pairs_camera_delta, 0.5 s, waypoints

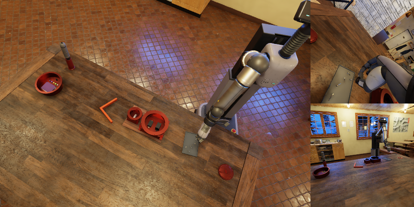R 258 202 1126, -12 53 84, -56 66 -50, 0, tips 15 34 89, 16 45 91, 6 37 56, -8 35 50. Base. Camera 1168, 10 -51 -85

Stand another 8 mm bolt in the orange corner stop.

position x=-2 y=-1 z=+1 rotation rx=-0.1 ry=+0.1 rz=+0.0 thumb thumb_x=+0 thumb_y=+2 thumb_z=-1 index index_x=+0 index_y=-3 index_z=-2 middle middle_x=+0 middle_y=+0 middle_z=-1 ring ring_x=+0 ring_y=+0 ring_z=+0 | base forward=-13 left=-63 turn_left=+0.0
